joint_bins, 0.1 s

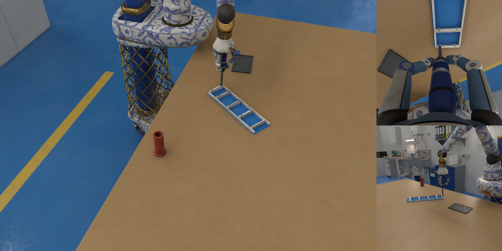R joints 12 32 -36 115 28 42 93, 371 -273 127, 0 0 -100, -93 -37 0, 21, tips 0 -18 146, 21 10 146, -10 9 145. Torso joints 530. Base. Camera 664 -1550 1056, -24 67 -71, 94 33 -1

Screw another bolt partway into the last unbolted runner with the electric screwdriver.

123 130 122 128 133 130 124 36 128 128 128 128 128 128 128 128 128 128 128 128 128
